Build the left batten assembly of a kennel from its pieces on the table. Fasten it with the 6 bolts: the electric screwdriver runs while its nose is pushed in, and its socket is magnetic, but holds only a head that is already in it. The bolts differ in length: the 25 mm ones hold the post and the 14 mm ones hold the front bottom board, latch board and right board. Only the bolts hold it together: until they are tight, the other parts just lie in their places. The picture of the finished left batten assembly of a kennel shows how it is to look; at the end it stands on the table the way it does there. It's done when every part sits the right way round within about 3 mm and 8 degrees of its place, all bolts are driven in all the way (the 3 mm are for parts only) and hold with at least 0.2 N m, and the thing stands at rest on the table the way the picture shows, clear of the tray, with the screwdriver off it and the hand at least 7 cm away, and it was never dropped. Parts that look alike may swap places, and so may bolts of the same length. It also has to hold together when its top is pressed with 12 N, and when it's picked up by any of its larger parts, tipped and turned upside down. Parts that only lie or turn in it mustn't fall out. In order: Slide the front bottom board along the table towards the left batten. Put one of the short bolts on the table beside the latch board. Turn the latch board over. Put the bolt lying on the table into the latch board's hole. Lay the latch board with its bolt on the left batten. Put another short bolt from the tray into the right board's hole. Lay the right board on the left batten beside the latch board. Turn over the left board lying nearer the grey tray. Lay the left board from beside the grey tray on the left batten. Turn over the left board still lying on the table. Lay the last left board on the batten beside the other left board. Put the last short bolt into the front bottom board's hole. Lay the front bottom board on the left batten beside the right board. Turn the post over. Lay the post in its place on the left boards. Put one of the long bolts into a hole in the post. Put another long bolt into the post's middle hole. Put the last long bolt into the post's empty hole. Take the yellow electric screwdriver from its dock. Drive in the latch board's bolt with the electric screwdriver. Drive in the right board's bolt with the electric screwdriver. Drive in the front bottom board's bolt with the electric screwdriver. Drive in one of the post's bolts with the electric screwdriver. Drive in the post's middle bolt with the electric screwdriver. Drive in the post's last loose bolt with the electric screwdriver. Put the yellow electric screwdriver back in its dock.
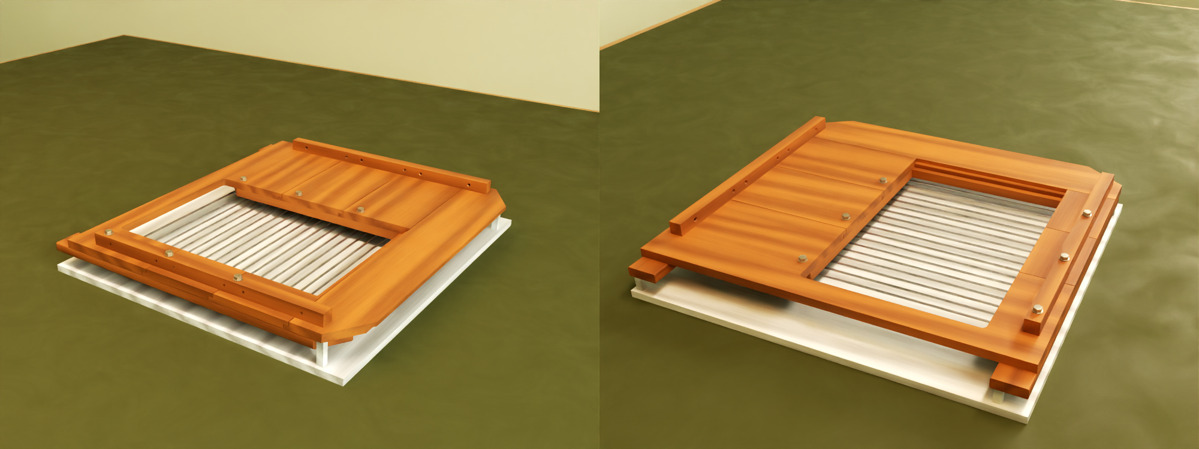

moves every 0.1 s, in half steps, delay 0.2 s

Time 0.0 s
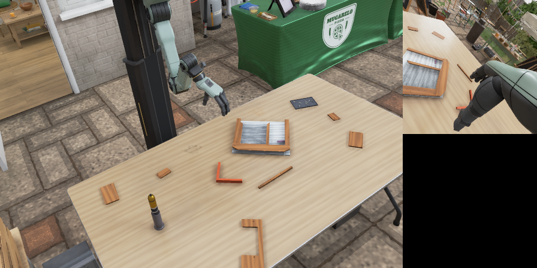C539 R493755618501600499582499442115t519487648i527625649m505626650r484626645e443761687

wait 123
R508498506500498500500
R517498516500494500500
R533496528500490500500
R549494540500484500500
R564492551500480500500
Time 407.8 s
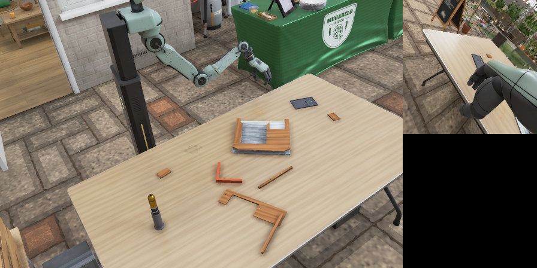C539 R571811768501600499587499451057t520518648i527594650m505594650r484594645e468787747

R509500466500506500500 B500500515
R511500464500506500500 B500500508
R511500464500506500500 B502500503
R510500468500504500500 B509500500
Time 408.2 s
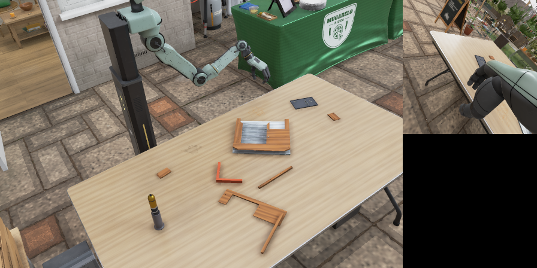C539 R570811771501600499588499453057t520518648i527594650m505594650r484594645e467787750

R507500479500504500500 B521500499
R507502488 B533500500
B542500500
B549500500
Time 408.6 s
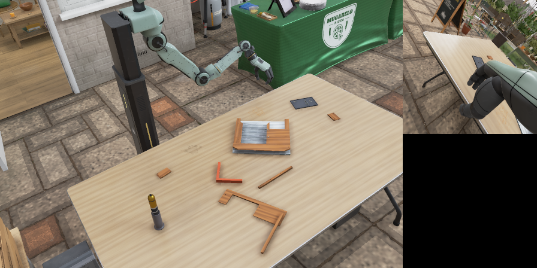C539 R576810768501600500587499450057t520518648i527594650m505594650r484594645e472787750

B553500500
B554500500
B551500500
B547500500
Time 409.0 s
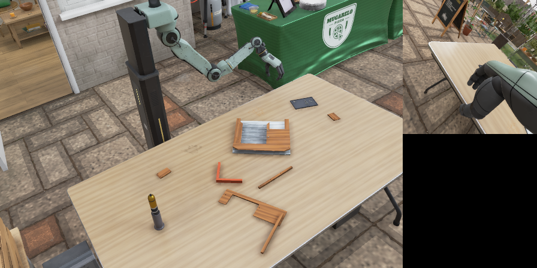C539 R596811779501600500587499450057t520518648i527594650m505594650r484594645e491787760

B539500500
R498498499 B528500500
B516500500
B508500498
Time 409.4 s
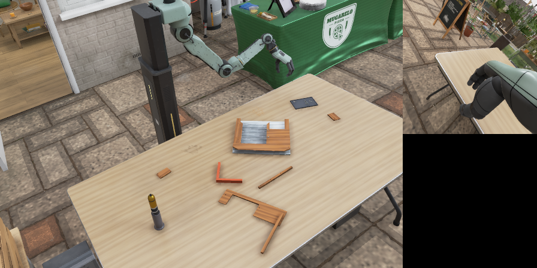C539 R614811788501600499587499450057t520518648i527594650m505594650r484594645e509787769

R499496488 B511500490
R506498469500504500500 B523500476
R517504450500510500500 B536499463
R521508440501510502500 B545498453
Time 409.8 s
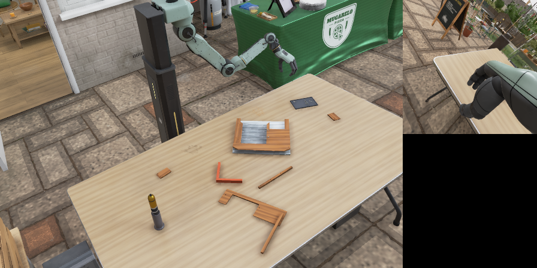C539 R617811787501600499586499449057t520518648i527594650m505594650r484594645e514787771

R511506443501508502500 B549498450
R501498460500506500500 B549498451
B544498455
R498498507 B536499463
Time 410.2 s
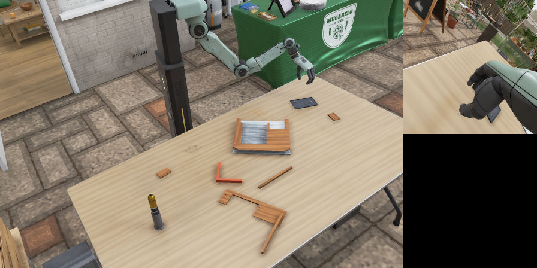C539 R641811758500600499574499433057t520518648i527594650m505594650r484594645e536787764

R500500529500496500500 B525499475
R499498550499492498500 B511500488
R498494561499490498500
R495494557499490498500
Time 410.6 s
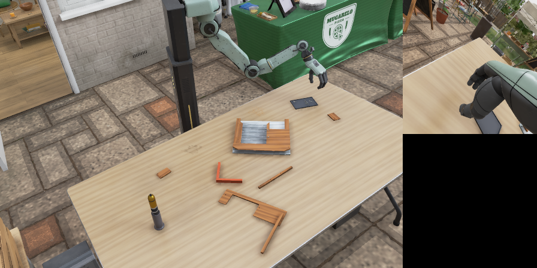C539 R657812743500600500566500425057t520518648i527594650m505594650r484594645e553787759

R501498539500494500500
R503504520
hold
hold
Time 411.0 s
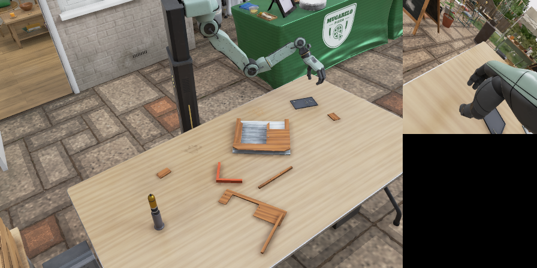C539 R657811754501600499571499429057t520518648i527594650m505594650r484594645e552787764

hold
hold
hold
hold
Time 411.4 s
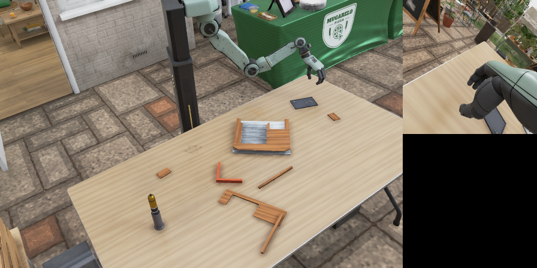C539 R657811755501600499571499429057t520518648i527594650m505594650r484594645e553787764

hold
hold
hold
R500498492500502500500
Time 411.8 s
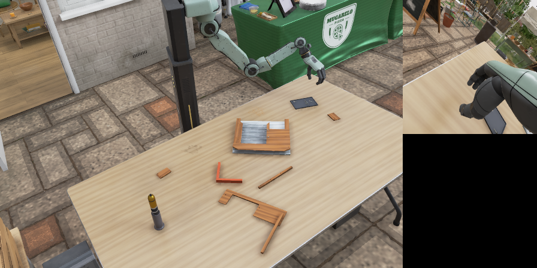C539 R657811754501600499571499429057t520518648i527594650m505594650r484594645e553787764

R500496479500504500500
R501492460500506500500
R501490444500508500500
R500488425500512500500
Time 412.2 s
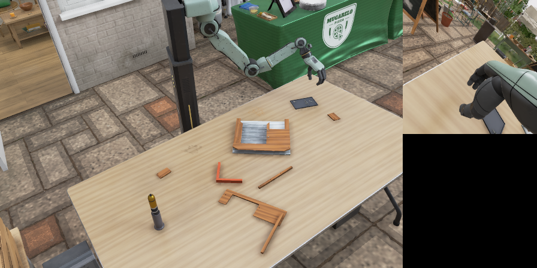C539 R657811752501600499569499428057t520518648i527594650m505594650r484594645e553787763

R501486413500514500500
R501488406500514500500
R500492404500514500500
R500496404498514501500
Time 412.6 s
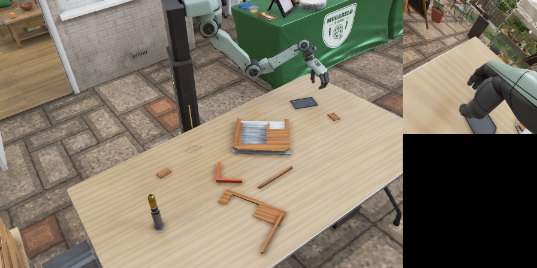C539 R657808734500600500562500422057t520518648i527594650m505594650r484594645e555785757

R501498406498516499500
R500500409499516498500
R497504407500514500500
R499508407498514501500
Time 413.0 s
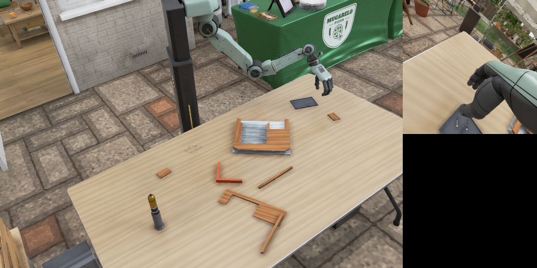C539 R658807713500600500553499415057t520518648i527594650m505594650r484594645e558783749

R499512407498516499500
R500514409499516498500
R500514411500514500500
R499514421498512501500
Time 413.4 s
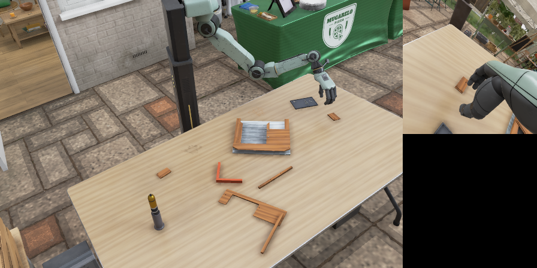C539 R658809694500600500544500410057t520518648i527594650m505594650r484594645e561779740

R499512436498510499500
R500510454498508499500
R500506471
R500502485499502498500
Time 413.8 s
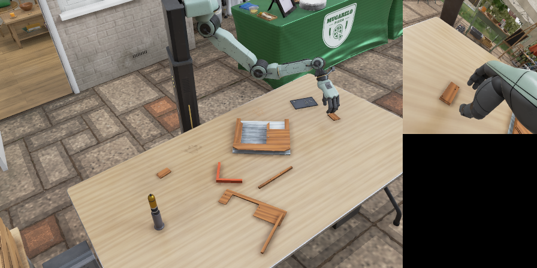C539 R658812677500600500535500406057t520518648i527594650m505594650r484594645e563773731

hold
hold
R501500502
hold
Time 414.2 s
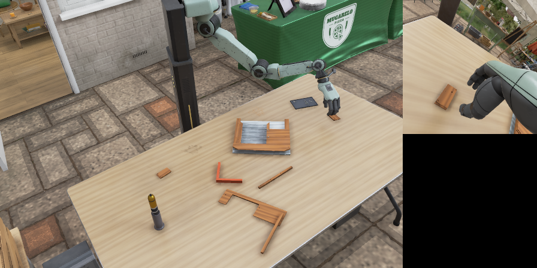C539 R658813672501600500533500406057t520518648i527594650m505594650r484594645e564772729

hold
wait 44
R500494500
R500482500e500482500
R500468500e500466500
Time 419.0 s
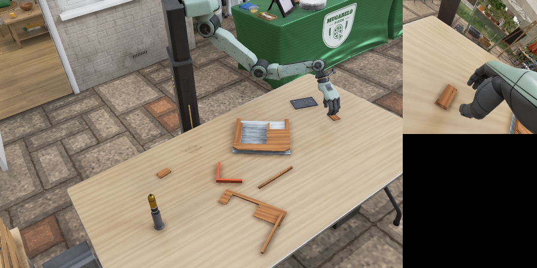C539 R658813673501600500533499406057t520518648i527594650m505594650r484594645e564772730

R500458500e500454500
R498450501e500448500
R500442500e500438500
R500438500e498430501
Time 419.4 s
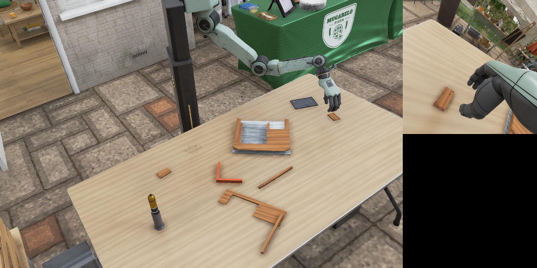C539 R658805673501600500533499406057t520518648i527594650m505594650r484594645e564766730

R500434500e497424503
R498436501e495420504
R498440501e493418504
R498448501e491420505
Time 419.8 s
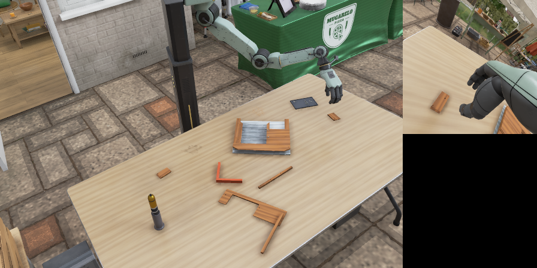C539 R658791672500600500533500405057t520518648i527594650m505594650r484594645e565754729

R498458501e489426505
R498472501e489438505
R498486501e489452505
Re491470505
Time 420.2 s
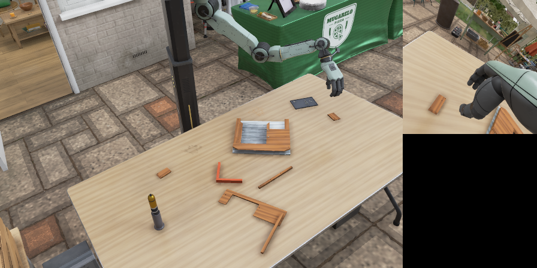C539 R658780672500600500533500405057t520518648i527594650m505594650r484594645e565744729

hold
hold
hold
hold
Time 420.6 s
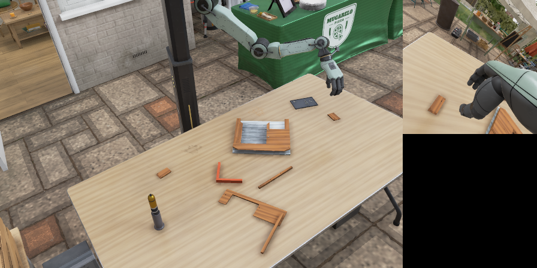C539 R658779672500600500533499406057t520518648i527594650m505594650r484594645e564738730

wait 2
R501498502 B500500502
R506498513500498500500 B500500512
R516500535500494500500 B500500526
R523500562498492501500 B500500539
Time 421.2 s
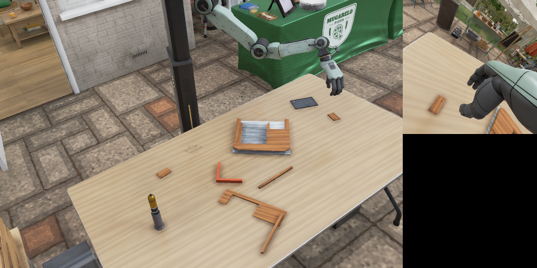C539 R658779673501600500533499406057t520518648i527594650m505594650r484594645e564738730

R524498572498490501500 B500500548
R518498564500490500500 B500500552
R509500539500494500500 B500500549
R500500508 B500500543
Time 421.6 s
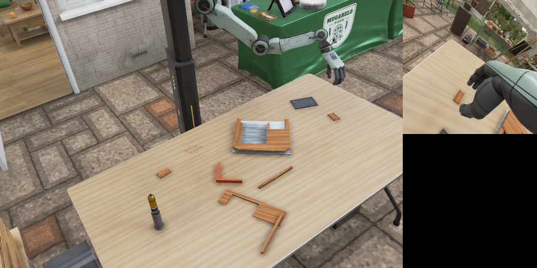C539 R669779705501600499548499413057t520518648i527594650m505594650r484594645e566739745

R496500478500504500500 B500500532
R495500452502508499500 B500500517
R493498431502510499500 B503500505
R490498426500510500500 B511500500
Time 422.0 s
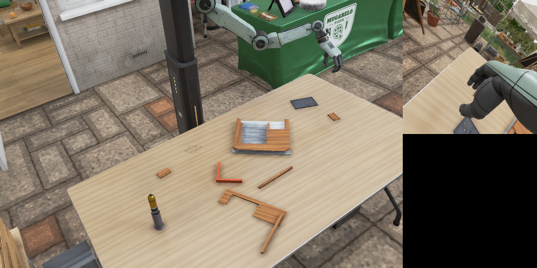C539 R673779735501600499561499420057t520518648i527594650m505594650r484594645e566739759

R494500448500506500500 B523500499
R501504473500504500500 B535500498
R504506493 B545500497
R504504499 B551500498
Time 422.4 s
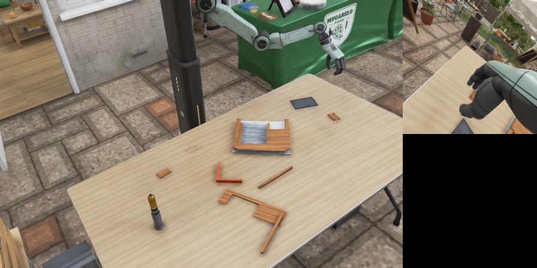C539 R676779725501600500556499417057t520518648i527594650m505594650r484594645e571738757

B554500498
B553500499
B550500499
R499498502 B544500499
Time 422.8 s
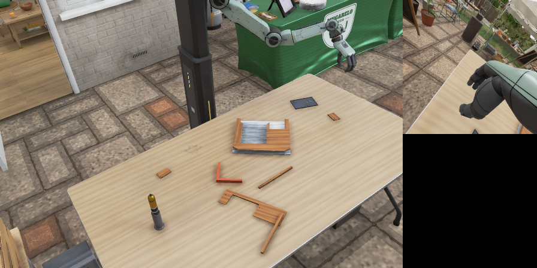C539 R696779734501600499555499417057t520518648i527594650m505594650r484594645e590738766

R499498502 B535500500
R499498502 B524500500
B512500500
R494496493 B503500497
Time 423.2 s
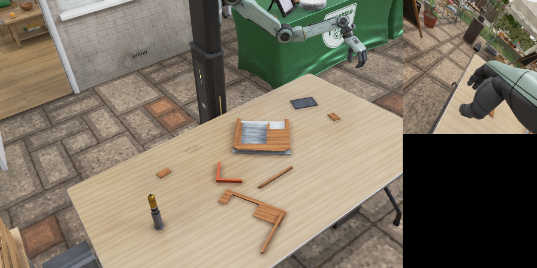C539 R712780742501600499555499416057t520518648i527594650m505594650r484594645e607738775

R491496484500502500500 B500500489
R491498467500504500500 B500500478
R492500450502506499500 B500500468
R488502443502508499500 B500500459
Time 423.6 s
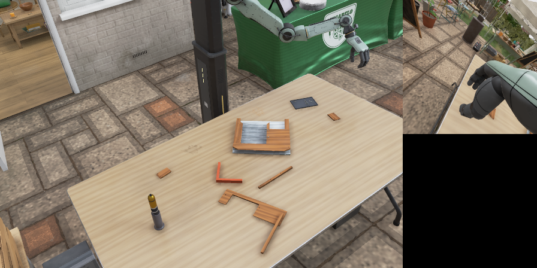C539 R715779742501600499554499416057t520518648i527594650m505594650r484594645e610738774

R484500442500508500500 B500500451
R479498448500508500500 B499500444
R480498458500508500500 B499500441
R485500469 B500500439
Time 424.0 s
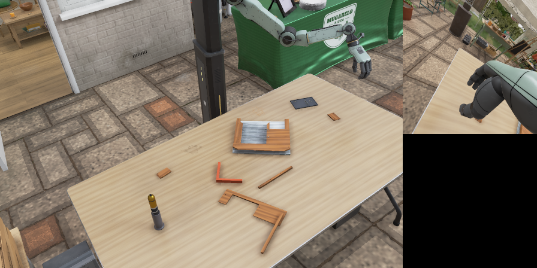C539 R705780704500600499537499407057t520518648i527594650m505594650r484594645e609737757

R491500484500502500500 B501500439
R496500495 B500500441
R503498503 B500500445
R508498512498498501500 B500500450
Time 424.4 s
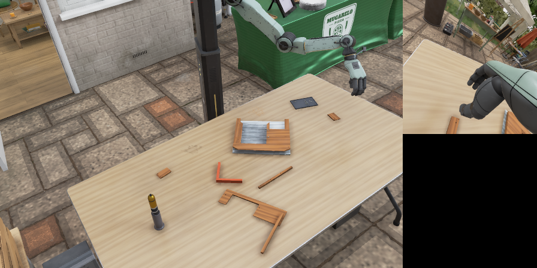C539 R684779663500600500515500401057t520518648i527594650m505594650r484594645e602736737

R517498522498496501500 B500500458
R526500532500494500500 B500500467
R534500540500494500500 B500500478
R540500545500492500500 B500500488
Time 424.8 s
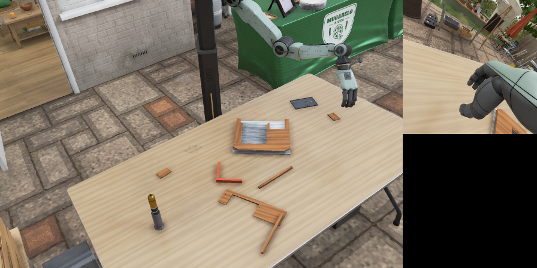C539 R666779641500600499501499400057t520518648i527594650m505594650r484594645e596737725

R543500548500490500500
R537500542498492501500
R525500530
R513500517500498500500
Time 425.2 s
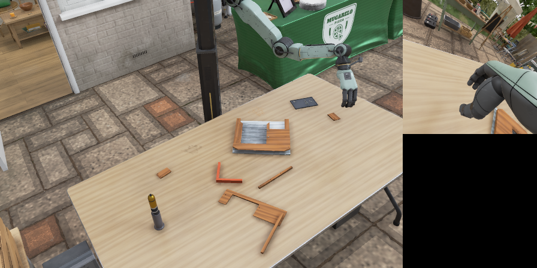C539 R669779643500600499503499400057t520518648i527594650m505594650r484594645e596738726

R505500505502498499500
R502500499
R500498500
hold
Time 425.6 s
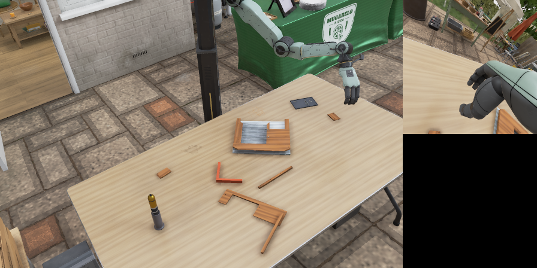C539 R672779648500600499506499400057t520518648i527594650m505594650r484594645e598738728

R498500501
hold
R500500500
hold
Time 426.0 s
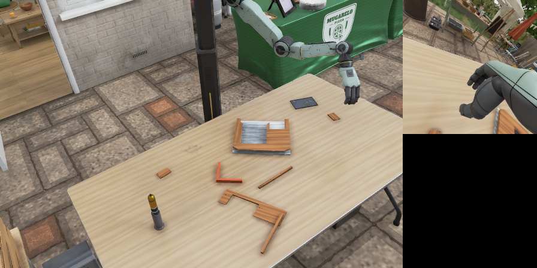C539 R673779648500600499506499400057t520518648i527594650m505594650r484594645e598738728

hold
R499502504
R493510510500496500500
R486522523500492500500
R481536534500490500500
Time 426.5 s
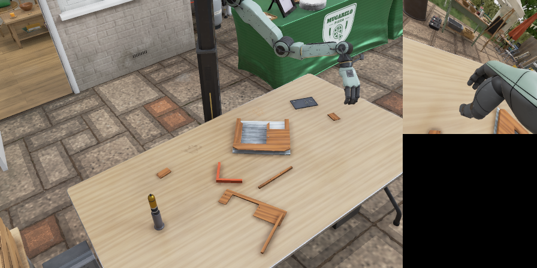C539 R672779648500600499506499400057t520518648i527594650m505594650r484594645e598738729

R475552544500486500500
R469564552500484500500
R466572557500484500500
R466576557500484500500
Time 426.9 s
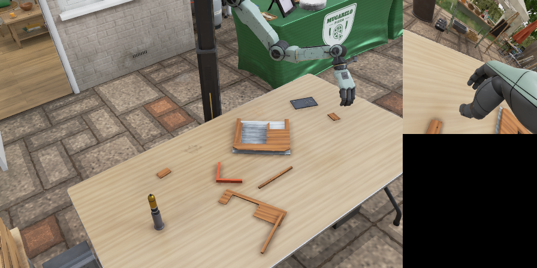C539 R669785654500600499512499401057t520518648i527594650m505594650r484594645e591747734

R469574552500484500500
R474568542500486500500
R480554533502490499500
R486538523502494499500
